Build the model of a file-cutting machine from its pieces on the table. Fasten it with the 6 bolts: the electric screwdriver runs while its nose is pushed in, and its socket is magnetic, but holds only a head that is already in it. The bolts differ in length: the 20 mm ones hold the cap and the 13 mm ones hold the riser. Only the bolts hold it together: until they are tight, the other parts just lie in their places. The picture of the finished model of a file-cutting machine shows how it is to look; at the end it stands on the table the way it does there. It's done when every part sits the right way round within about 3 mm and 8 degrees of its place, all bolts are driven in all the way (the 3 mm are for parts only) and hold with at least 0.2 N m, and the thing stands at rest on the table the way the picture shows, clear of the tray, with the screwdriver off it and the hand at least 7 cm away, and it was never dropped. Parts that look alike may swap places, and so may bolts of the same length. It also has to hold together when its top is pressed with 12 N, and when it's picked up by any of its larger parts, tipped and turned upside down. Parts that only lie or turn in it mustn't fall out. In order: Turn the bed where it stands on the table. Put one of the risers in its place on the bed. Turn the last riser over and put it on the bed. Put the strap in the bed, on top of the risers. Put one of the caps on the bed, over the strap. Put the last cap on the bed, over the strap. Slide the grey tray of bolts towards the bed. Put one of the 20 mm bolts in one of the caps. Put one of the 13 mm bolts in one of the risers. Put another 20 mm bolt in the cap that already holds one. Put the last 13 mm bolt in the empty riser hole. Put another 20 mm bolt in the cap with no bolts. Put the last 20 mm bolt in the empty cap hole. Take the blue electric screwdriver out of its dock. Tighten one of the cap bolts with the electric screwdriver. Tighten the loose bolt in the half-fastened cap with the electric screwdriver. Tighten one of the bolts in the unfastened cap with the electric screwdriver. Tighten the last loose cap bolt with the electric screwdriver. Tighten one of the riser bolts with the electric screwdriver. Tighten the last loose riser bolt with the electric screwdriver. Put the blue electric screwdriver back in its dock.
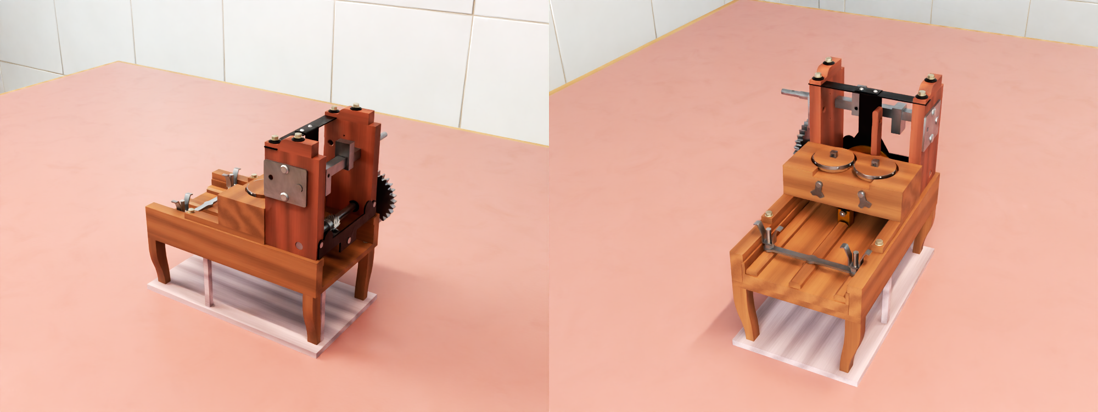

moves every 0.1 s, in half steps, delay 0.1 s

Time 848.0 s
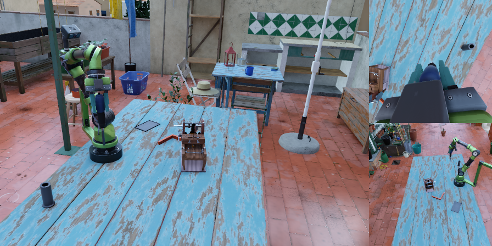C524 R418614520514593465406500465039e367581601

R411504442500536500500e507496491
R409502442498536501500
R412500445498534501500
R412502445500534500500
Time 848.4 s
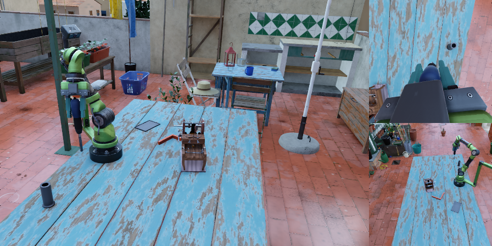C524 R398615507503593463400500491039e369580599

R414508445500536500500e527488467
R415514446499536503500
R420526453499534503500
R432544461500532500500
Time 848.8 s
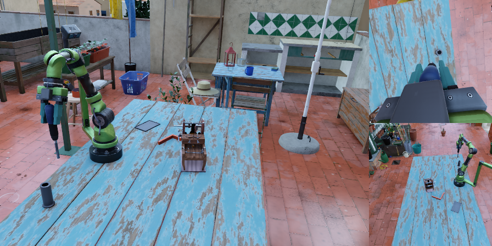C524 R378617495493593464402500519039e375577592

R451564471500528500500
R477584486500522500500
R495596498500516500500e484506494
R503600501500510500500
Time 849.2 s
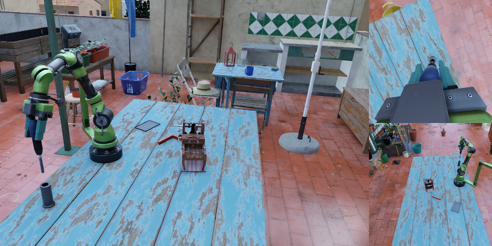C524 R367631489485593467408500539039e375578586

R505596502
R503590503
R503578501
R504556500
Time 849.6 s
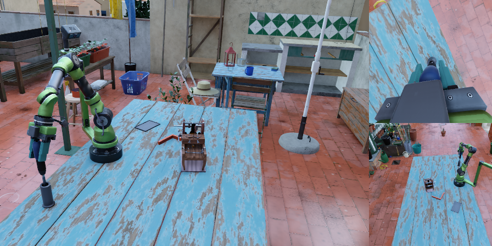C524 R367653489483593467410499544039e371580583

R504538500
R504526500
R502516499
R502508499
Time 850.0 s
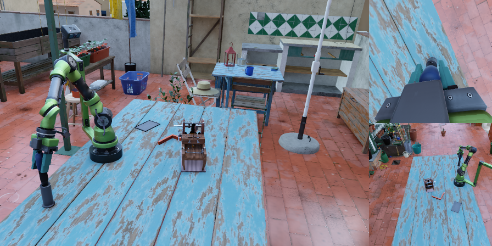C524 R367663489484593467410500544039e368582580

hold
hold
hold
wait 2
R501500502500500500523
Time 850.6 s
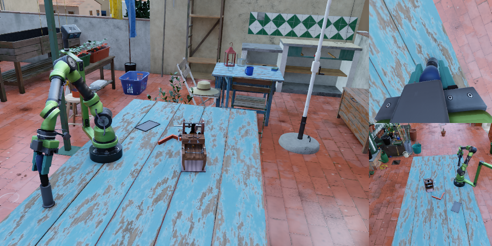C524 R367664489484593467410500543039e368582580

hold
hold
hold
hold
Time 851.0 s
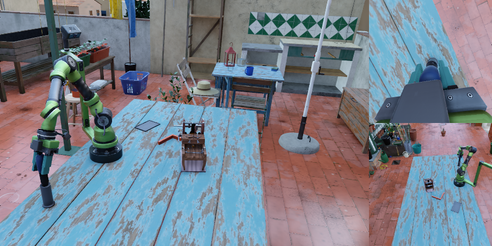C524 R367664489484593467410500543046e368582580

hold
R500498500
R501490502
R505478507
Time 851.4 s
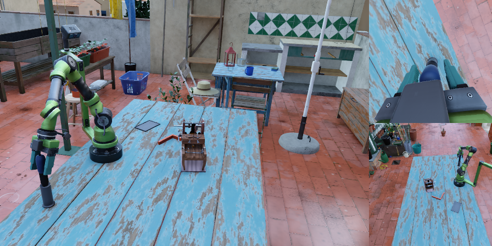C524 R368664489484593467410500543062e368582580

R507464512
R509456518
R511450521
R508450520e516490532
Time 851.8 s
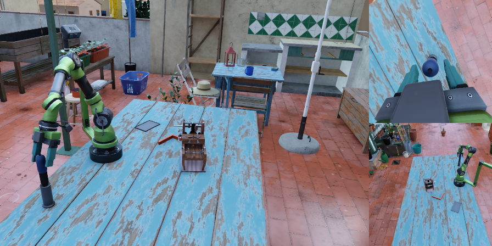C524 R369655492484593467410500543062e372579585

R506462515
R504476509
R502488504
hold
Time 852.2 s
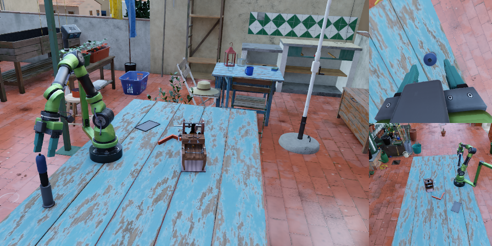C524 R371648495484593467410500543062e375578590

hold
hold
hold
hold
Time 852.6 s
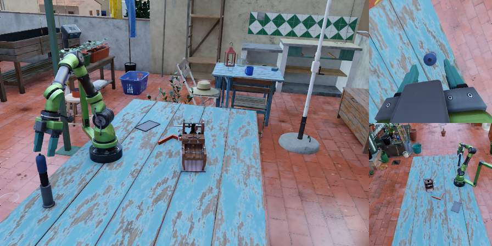C524 R371648495484593467410500543062e375578590

hold
hold
hold
hold
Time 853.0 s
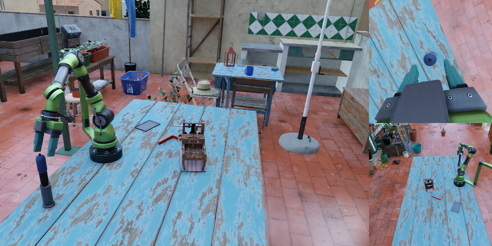C524 R371648495484593467410500543062e375578590

done
